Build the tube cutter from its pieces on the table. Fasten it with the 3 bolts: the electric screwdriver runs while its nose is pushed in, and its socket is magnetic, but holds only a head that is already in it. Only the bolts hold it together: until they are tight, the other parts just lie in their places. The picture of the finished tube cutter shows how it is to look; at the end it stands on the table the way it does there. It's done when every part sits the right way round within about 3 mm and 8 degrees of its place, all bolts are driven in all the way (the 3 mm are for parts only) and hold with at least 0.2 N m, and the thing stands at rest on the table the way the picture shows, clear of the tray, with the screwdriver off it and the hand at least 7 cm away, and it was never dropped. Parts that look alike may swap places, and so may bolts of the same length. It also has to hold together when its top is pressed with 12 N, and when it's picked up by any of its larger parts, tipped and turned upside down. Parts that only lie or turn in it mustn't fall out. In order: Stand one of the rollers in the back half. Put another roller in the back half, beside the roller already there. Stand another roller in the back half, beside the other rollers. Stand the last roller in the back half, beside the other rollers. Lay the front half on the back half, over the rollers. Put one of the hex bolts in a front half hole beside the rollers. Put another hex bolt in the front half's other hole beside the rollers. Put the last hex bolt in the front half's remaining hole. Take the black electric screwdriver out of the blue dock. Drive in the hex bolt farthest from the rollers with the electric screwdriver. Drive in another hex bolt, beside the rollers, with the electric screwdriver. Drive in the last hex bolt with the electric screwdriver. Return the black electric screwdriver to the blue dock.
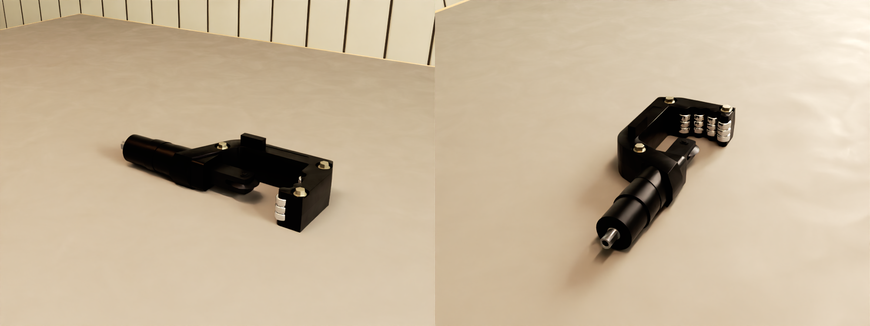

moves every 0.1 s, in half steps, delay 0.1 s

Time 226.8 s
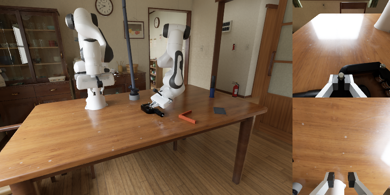C518 R434565458500600501413501451026e391454551 L511605511416541464461500592011e563474570

hold
hold
hold
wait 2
Le519504498
hold
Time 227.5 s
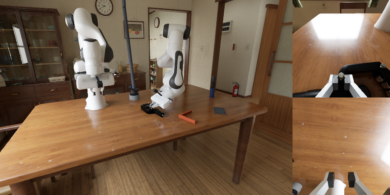C518 R434565458500600501413501451026e391454551 L511605511416541464461500592011e563474570

hold
hold
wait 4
L500502500
L500504500
L500508500
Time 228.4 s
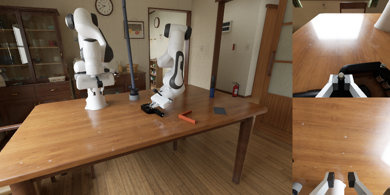C518 R434565458500600501413501451026e391454551 L511605511416541464461500592011e566475570

L500510500
L500508500
L503506499
hold
hold
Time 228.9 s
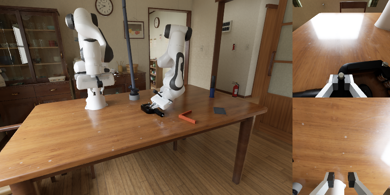C518 R434565458500600501413501451026e391454551 L511607511416541464461500592011e566476568

hold
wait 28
R500500500500500500474 L500500500500500500515
R507502508504504502500 L500500500500500500506
R516508517507510504500
R529518530514520507500 L500494500
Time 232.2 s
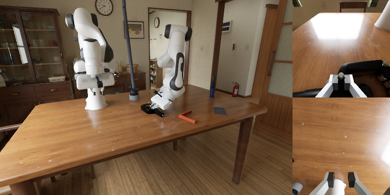C518 R434565458500600502412501452025e392454551 L511607511416541464461500592011e566476568

R540526545521528511500 L502488501
R555534559530534511500 L510478503501500498500
R562538567536540509500 L522470505502498496500
R567540572538542508500 L546466507504498493500
R568540570538544505500 L566468511504498488500
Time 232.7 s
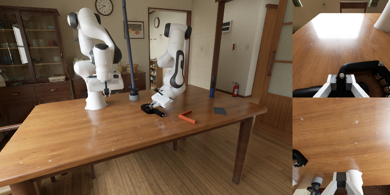C518 R446572471495597523403500478000e399454544 L514603512417542464460500592017e566473572

R568540570539544502500 L586474512505498485500
R567538572539544497500 L597480515508498484500
R568538570539544493500 L605484519509498482500
R569538568538544490500 L606484520509498482500
R569538568538544488500 L606482520509498482500
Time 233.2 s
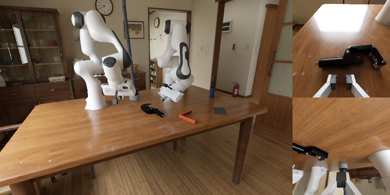C518 R464582489509583554402500518000e410457534 L536597516424555465458500591017e568464585

R569538568537544485500 L607480518509498482533
R567538567536544482500 L604478521510498480500
R568536565535546479500 L600478528510498480500
R569534564532546476500 L598476536509496482500
R569536564529546474500 L597476542509496482500
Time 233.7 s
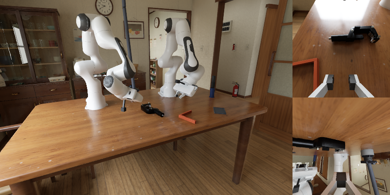C518 R482592507543559568416499554000e420462526 L563591522435569468456500590035e569459597

R564536559524542474500e550534471 L595476548509498482500
R557536551522538475500 L594476549509498482500
R544532538516530481500 L593476551510498480500
R528528525510522485500 L592476553510498480500
R514520512504512491500 L593478556509498482500
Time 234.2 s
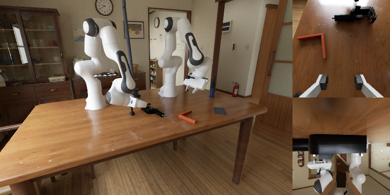C518 R498601521575533557439499580000e432471518 L588585534448581472453500588050e568455611

R503514504 L592480557511498483500
R500506500 L588480562512496481500
L584476565512496481500
R500500500 L582474568511498483500
L584472569511498483500
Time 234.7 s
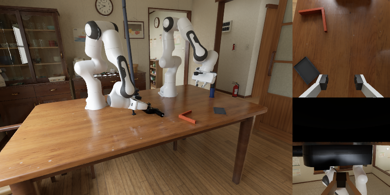C518 R500604523579529554444500583000e435474516 L611579549462590478451500587050e566454621

L584472569512498481500
L579472569512496481500
L575474573512496481500
L573474577512498481500
L569474582512498481500
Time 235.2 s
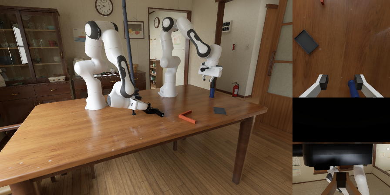C518 R500604523579529554444500583000e435474516 L632572568477596486448500586050e562454628

L563474583511496483500
L562474585511496483500
L562474585512498481500
L556476580513498484500
L549480567511498487500
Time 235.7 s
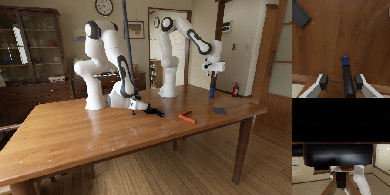C518 R500604523579529554444500583000e435474516 L648565589492599494446500584050e557454632

L536486549507498490500
L523492534506498492500
L512496517
hold
hold
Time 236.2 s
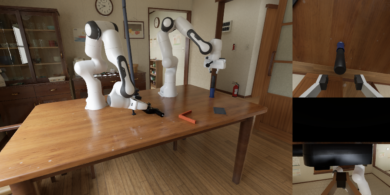C518 R500604523579529554444500583000e435474516 L656561601499600500445500583050e556454632

hold
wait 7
R499502502
R498506504
R498510504
R497510501
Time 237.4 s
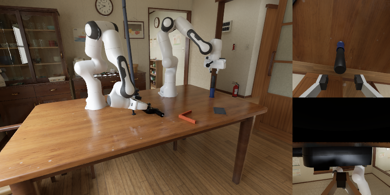C518 R500604523579529554444500583000e435474516 L657561601500600500445499583050e556454632

R497510501
R497510501
R500510500
R500510500
R500510500
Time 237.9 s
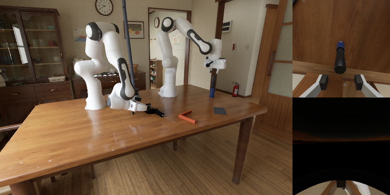C518 R499607524579529554444500583000e436476514 L657561601500600500445499583050e556454632

R500510500
R500500500
hold
R499500502
hold
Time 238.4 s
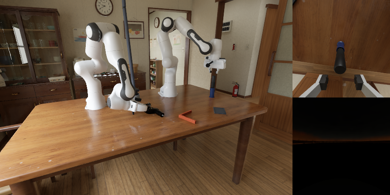C518 R499607524579529554444500583000e437477513 L657561601500600500445499583050e556454632

hold
hold
hold
R500506500
R500512500
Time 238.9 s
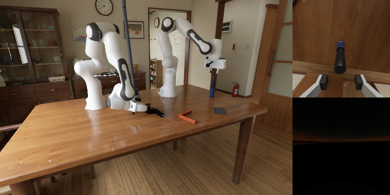C518 R499608524579529554444500583000e437477514 L657561601500600500445499583050e556454632

R500516500
hold
hold
hold
hold
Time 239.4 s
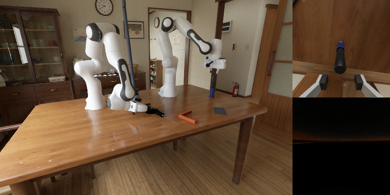C518 R500608523579528554444501583000e437477513 L657561601500600500445499583050e556454632

hold
hold
hold
hold
hold
Re495508484
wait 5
L502506501
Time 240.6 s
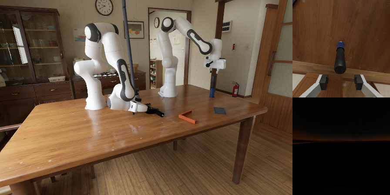C518 R500608523579528554444501583000e435477511 L657561601500600500445499583050e556454632

L506512501
L506526501
L507536499
L505546498
L504548500
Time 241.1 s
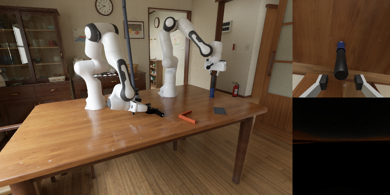C518 R500608523579528554444501583000e435477511 L658567601499600500445499583050e561454630

L502546501
L502538501
L500526500
L499514502
L499506502
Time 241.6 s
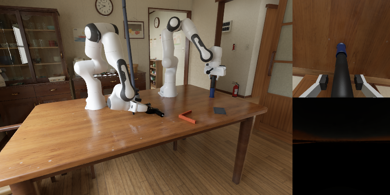C518 R500608523579528554444501583000e435477511 L659577601500600500445499583050e569454626

hold
L500500500
L500500500500500500460
L500500500500500500460
L500500500500500500460
L500500500500500500460
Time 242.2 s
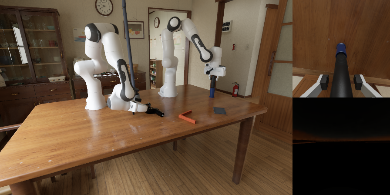C518 R500608523579528554444501583000e435477511 L658577601500600500445500583040e569454626

L500500500500500500467
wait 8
L500498500
L500492500
L500482500
L501464503
